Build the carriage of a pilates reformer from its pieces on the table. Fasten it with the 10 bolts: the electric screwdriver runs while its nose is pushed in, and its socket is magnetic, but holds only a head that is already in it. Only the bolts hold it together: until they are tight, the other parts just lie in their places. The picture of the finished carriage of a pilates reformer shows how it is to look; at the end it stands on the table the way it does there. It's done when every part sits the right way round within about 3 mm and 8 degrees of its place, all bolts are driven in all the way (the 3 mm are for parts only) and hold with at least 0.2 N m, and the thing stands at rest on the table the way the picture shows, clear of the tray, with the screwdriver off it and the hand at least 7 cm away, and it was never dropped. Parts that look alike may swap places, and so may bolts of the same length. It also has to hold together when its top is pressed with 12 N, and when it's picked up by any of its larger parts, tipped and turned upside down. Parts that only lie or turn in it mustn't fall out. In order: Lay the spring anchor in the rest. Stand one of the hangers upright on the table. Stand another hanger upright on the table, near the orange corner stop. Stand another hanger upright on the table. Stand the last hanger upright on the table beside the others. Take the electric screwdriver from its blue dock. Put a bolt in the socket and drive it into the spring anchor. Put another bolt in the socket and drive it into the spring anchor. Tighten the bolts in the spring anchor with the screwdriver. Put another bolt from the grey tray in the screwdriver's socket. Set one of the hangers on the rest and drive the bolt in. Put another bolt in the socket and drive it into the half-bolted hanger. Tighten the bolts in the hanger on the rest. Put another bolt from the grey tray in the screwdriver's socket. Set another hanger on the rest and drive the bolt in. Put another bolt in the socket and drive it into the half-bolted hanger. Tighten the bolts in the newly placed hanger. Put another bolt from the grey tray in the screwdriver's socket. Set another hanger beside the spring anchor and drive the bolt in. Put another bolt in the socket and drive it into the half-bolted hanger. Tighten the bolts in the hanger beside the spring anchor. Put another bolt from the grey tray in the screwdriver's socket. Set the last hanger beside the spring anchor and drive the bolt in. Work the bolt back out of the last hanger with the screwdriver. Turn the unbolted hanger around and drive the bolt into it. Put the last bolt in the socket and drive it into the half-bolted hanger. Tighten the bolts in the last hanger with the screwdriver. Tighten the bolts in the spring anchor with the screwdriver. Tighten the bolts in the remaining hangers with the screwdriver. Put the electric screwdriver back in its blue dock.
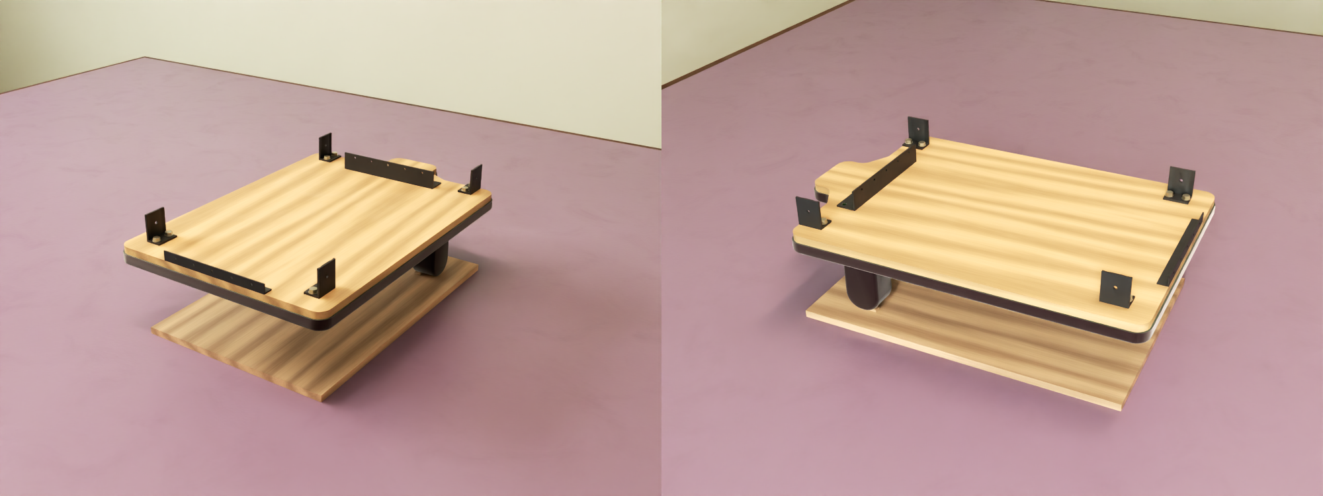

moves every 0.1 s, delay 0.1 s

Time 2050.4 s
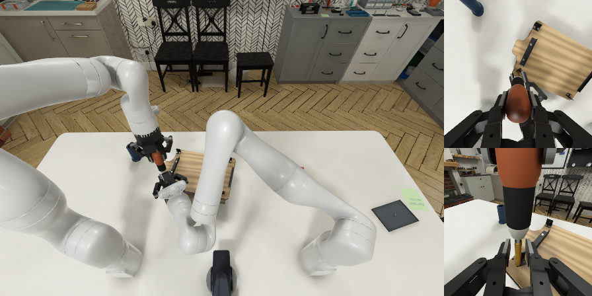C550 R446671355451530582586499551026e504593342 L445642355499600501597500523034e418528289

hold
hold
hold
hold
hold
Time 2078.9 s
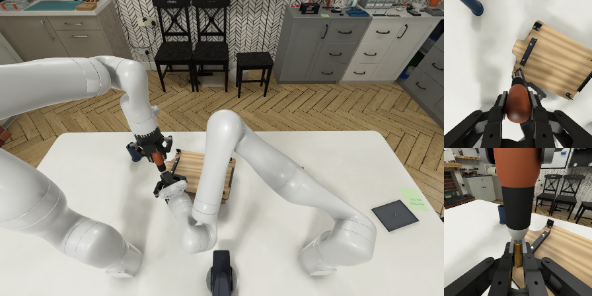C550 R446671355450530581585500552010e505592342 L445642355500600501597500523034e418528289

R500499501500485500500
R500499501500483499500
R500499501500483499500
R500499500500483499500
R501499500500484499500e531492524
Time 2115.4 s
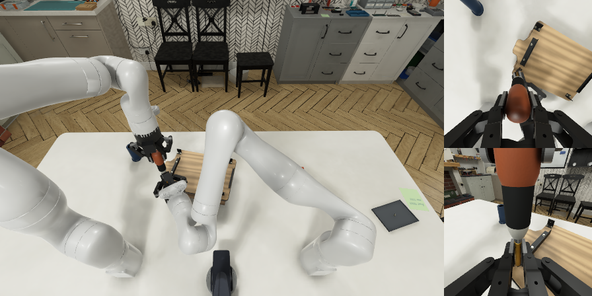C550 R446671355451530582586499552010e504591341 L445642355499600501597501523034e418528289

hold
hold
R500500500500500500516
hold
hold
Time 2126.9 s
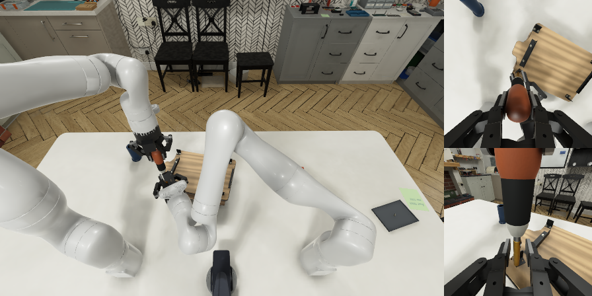C550 R447671355451531582586500552026e504591341 L445641355499600501597501523034e418528289

hold
hold
hold
hold
hold
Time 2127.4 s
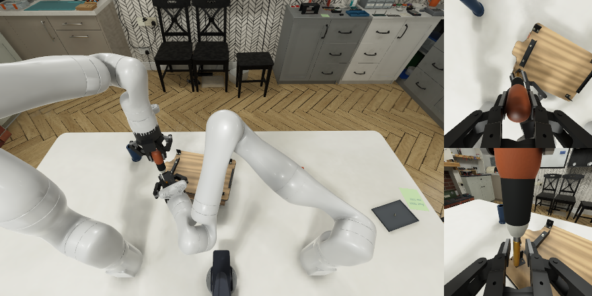C550 R447671355451531582586500552026e504591341 L445641355499600500597501523034e418528289

hold
hold
hold
hold
hold
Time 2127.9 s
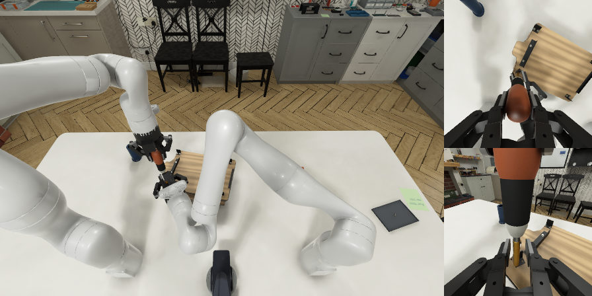C550 R447671355451531582586500552026e504591341 L445641355499600501597501523034e418528288

L500499500500497500500
L500499500500494500500
L501499500500492500500
L501498500500491499500
L501499500500491499500
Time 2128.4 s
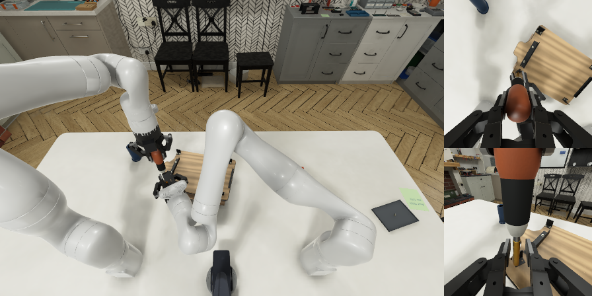C550 R447671355451531582586500552026e504591341 L445641355499600501595501532034e418528289

L500499500500491499500
L500499500500491499500
L500499500500490499500
L500499501500490499500
L500499501500491499500
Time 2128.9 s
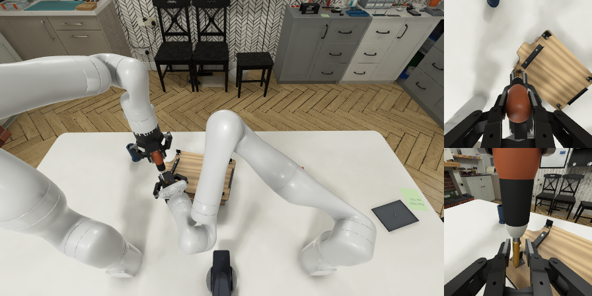C550 R447671355451531582586500552026e504591341 L445641355498600500589501546034e418528289

L501498500500491499500
L501498500500491499500
L501498500500491499500
L500498500501491499500
L500498501501491499500
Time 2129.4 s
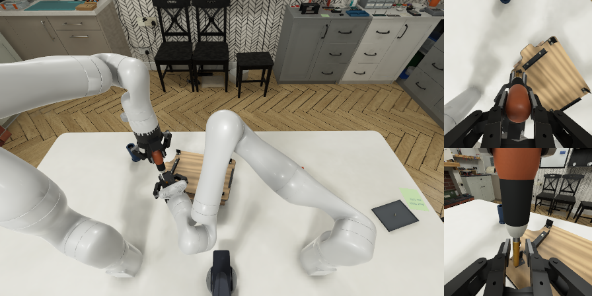C550 R447671355451531582586500552026e504591341 L445641355498600500580502561034e419528289

L500499500501491499500
L501498500501491499500
L500499500501491499500
L500498501500491499500
L500499501501491499500
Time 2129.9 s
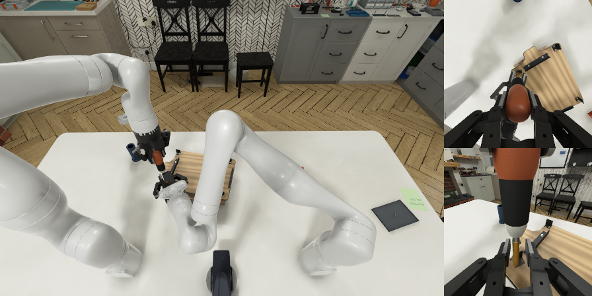C550 R447671355451531582586500552026e504591341 L445641355498600500567502574034e419528289

L500499500501491499500
L501498500500491498500
L501498500500490499500
L501498500500491499500
L500498500500491498500
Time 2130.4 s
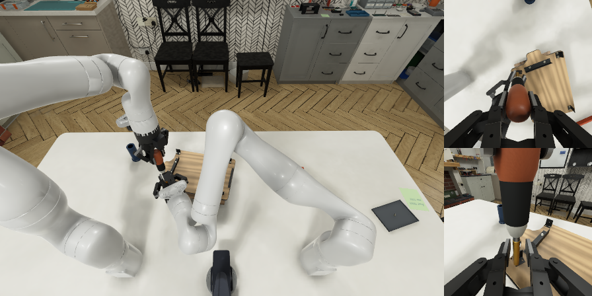C550 R447671355451531582586500552026e504591341 L445641354498600500553502585034e419528289

L500498501501491499500
L500499500502491499500
L501498500501491499500
L501498500500491498500
L500498501500491498500
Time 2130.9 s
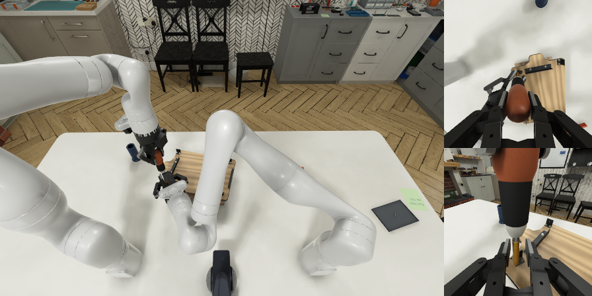C550 R447671355451531582586500552026e504591341 L445641354497600500538501592034e419528289

L500498500500491499500
L501497500501491499500
L501497500501491499500
L500498500501491499500
L500498500500491498500
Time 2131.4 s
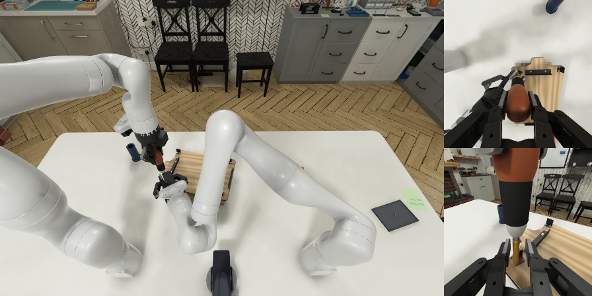C550 R447671355451531582586500552026e504591341 L445641354497600500522500598034e419528289

L500498500500491498500
L500497500501494499500
hold
L500498501500499498500
hold
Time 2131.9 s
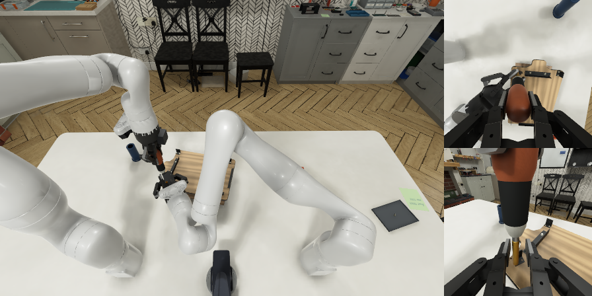C550 R447671355451531582586500552026e504591341 L445641354498600499512501599034e419528289

hold
L500498500
hold
hold
hold
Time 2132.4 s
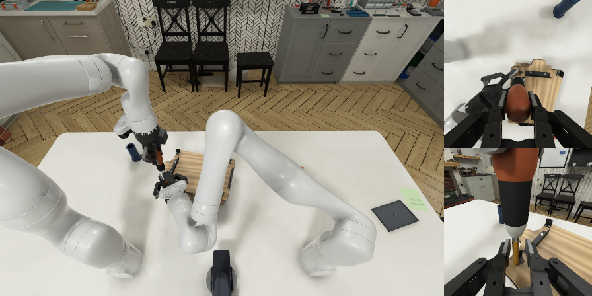C550 R447671355451531582586500552026e504591341 L445641354498600499511501599034e419528289

hold
hold
hold
hold
hold
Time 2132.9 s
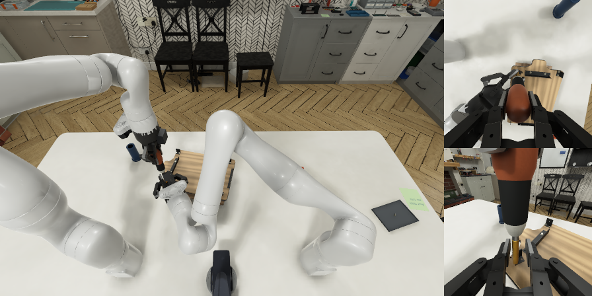C550 R447671355451531582586500552026e504591341 L445641354498600499511501599034e419528289

hold
hold
hold
hold
hold
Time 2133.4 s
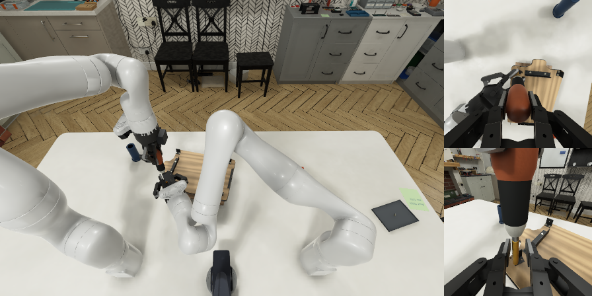C550 R447671355451531582586500552026e504591341 L445641354499600499511501599034e419528289

hold
hold
hold
hold
hold
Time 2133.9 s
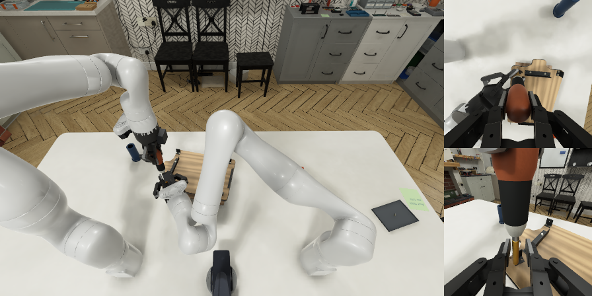C550 R447671355451531582586500552026e504591341 L445641354499600499511501599034e419528289

hold
hold
hold
hold
hold
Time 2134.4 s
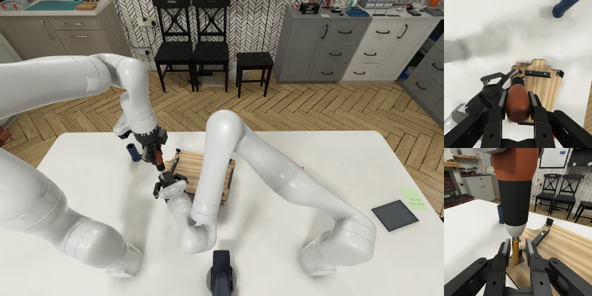C550 R447671355451531582586500552026e504591341 L445641354499600500511500599034e419528289

hold
hold
hold
hold
hold
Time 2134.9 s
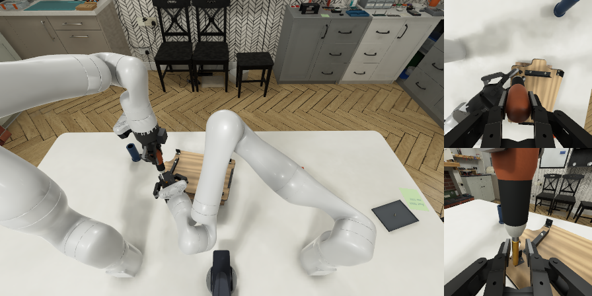C550 R447671355451531582586500552026e504591341 L445641354499600498511502599034e419528290

hold
hold
hold
hold
hold
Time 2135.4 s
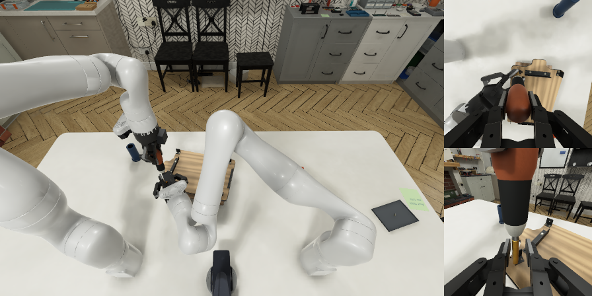C550 R447671355451531582586500552026e504591341 L445641354499600499511501599034e419528289

hold
hold
hold
hold
hold
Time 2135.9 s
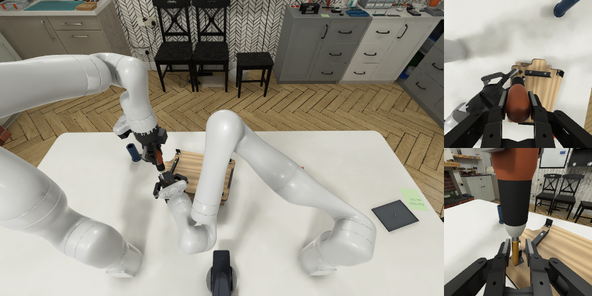C550 R447671355451531582586500552026e504591341 L445641354499600499511501599034e419528289

hold
hold
hold
hold
hold
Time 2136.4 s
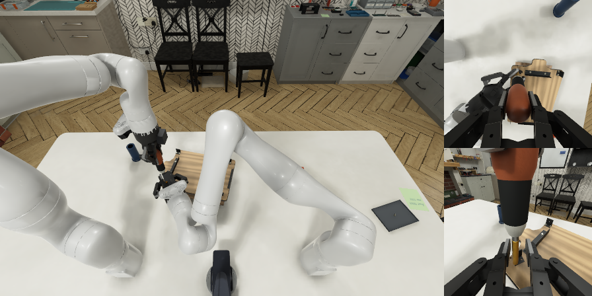C550 R447671355451531582586500552026e504591341 L445641354499600499511501599034e419528289

hold
hold
hold
hold
hold
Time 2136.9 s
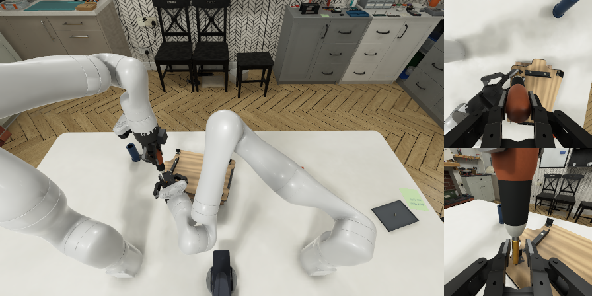C550 R447671355451531582586500552026e504591341 L445641354499600499511501599034e419528289

hold
hold
hold
hold
hold
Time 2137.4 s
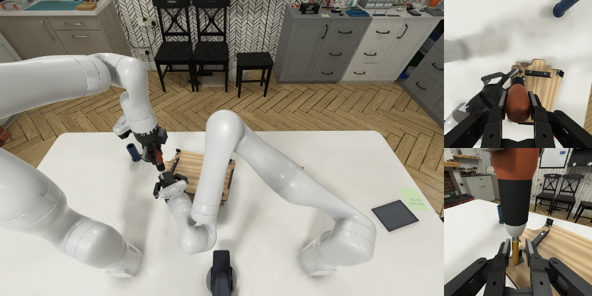C550 R447671355451531582586500552026e504591341 L445641354499600499511501599034e419528289

hold
hold
hold
hold
hold
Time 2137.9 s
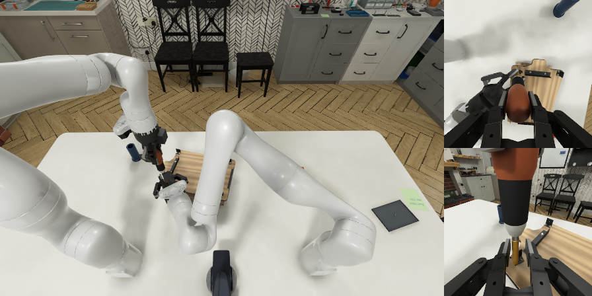C550 R447671355451531582586500552026e504591341 L445641354499600499511501599034e419528289

hold
hold
hold
hold
hold
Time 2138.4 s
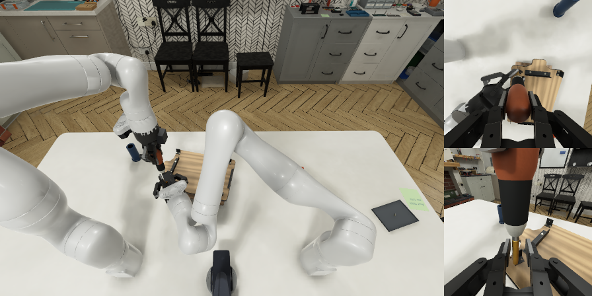C550 R447671355451531582586500552026e504591341 L445641354499600499511501599034e419528289

hold
hold
hold
hold
hold
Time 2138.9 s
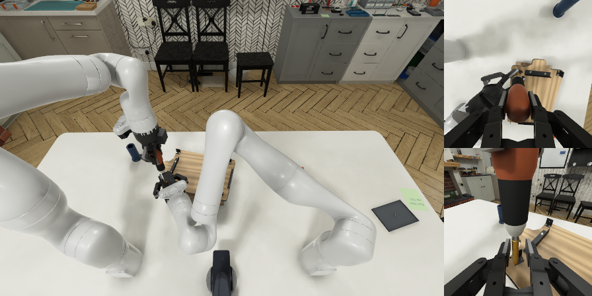C550 R447671355451531582586500552026e504591341 L445641354499600499511501599034e419528289

hold
hold
hold
hold
hold
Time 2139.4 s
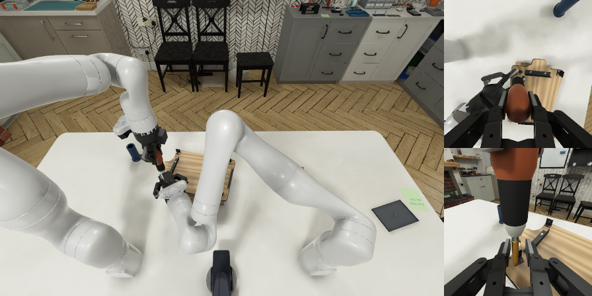C550 R447671355451531582586500552026e504591341 L445641354499600499511501599034e419528289

hold
hold
hold
hold
hold
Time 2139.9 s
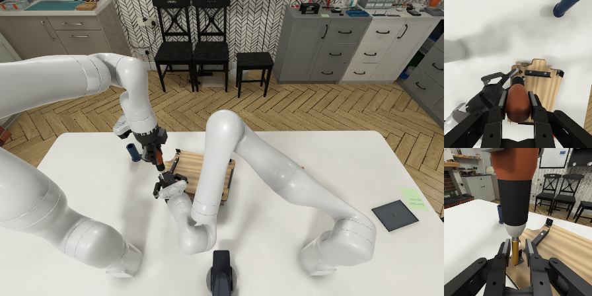C550 R447671355451531582586500552026e504591341 L445641354499600499511501599034e419528289

hold
hold
hold
hold
hold
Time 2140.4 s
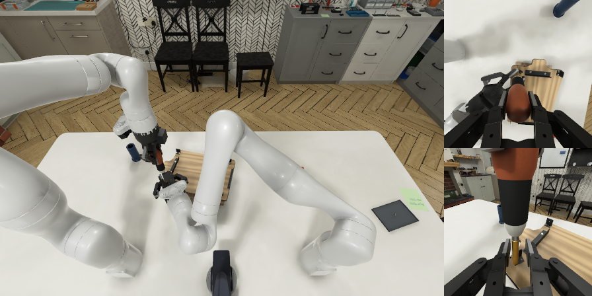C550 R447671355451531582586500552026e504591341 L445641354499600499511501599034e419528289

hold
hold
hold
hold
hold
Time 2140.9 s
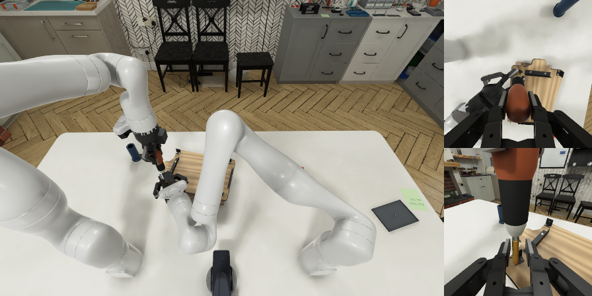C550 R447671355451531582586500552026e504591341 L445641354499600500511500599034e419528289

hold
hold
hold
hold
hold
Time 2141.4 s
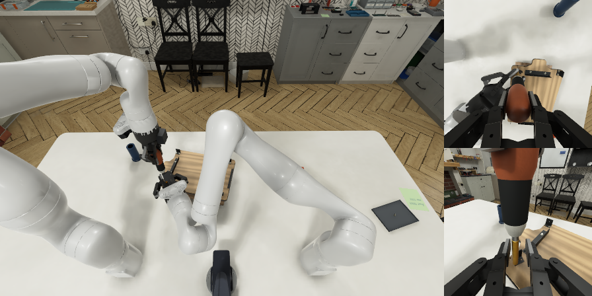C550 R447671355451531582586500552026e504591341 L445641354499600499511501599034e419528289

hold
hold
hold
hold
hold
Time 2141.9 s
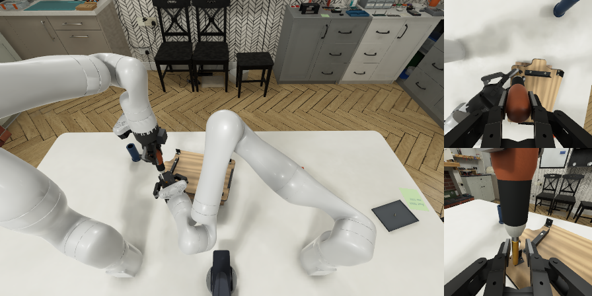C550 R447671355451531582586500552026e504591341 L445641354499600499511501599034e419528289

hold
hold
hold
hold
hold
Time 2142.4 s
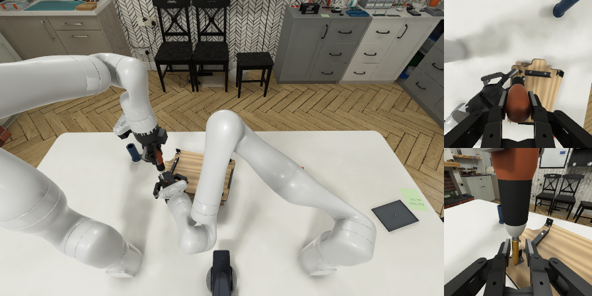C550 R447671355451531582586500552026e504591341 L445641354499600499511501599034e419528289

hold
hold
hold
hold
hold
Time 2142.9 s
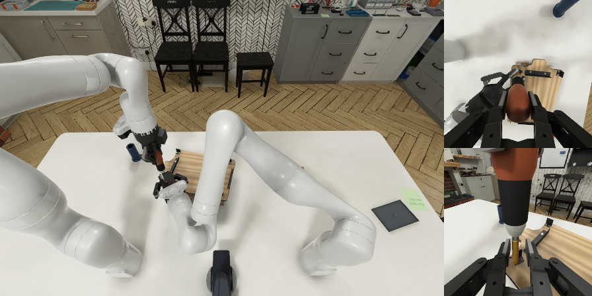C550 R447671355451531582586500552026e504591341 L445641354500600499511501599034e418528289

hold
hold
hold
hold
hold
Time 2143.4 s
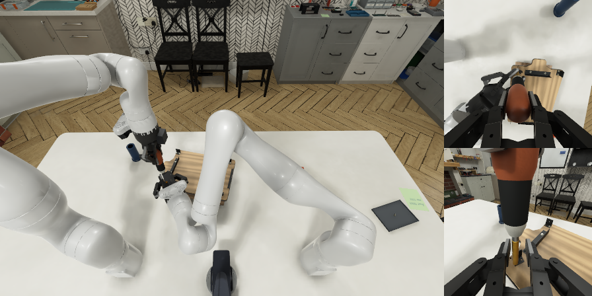C550 R447671355451531582586500552026e504591341 L445641354499600499511501599034e419528289

hold
hold
hold
hold
hold
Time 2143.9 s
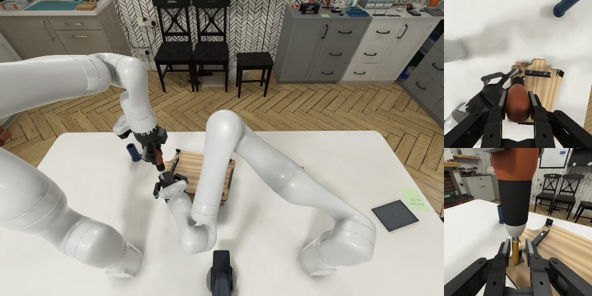C550 R447671355451531582586500552026e504591341 L445641354499600499511501599034e419528289

hold
hold
hold
hold
hold
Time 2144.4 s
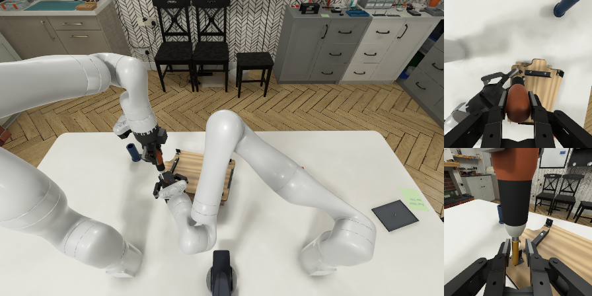C550 R447671355451531582586500552026e504591341 L445641354499600499511501599034e419528289

hold
hold
hold
hold
hold
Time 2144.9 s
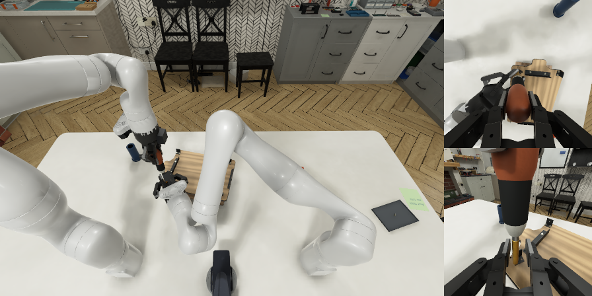C550 R447671355451531582586500552026e504591341 L445641354499600499511501599034e419528289

hold
hold
hold
hold
hold
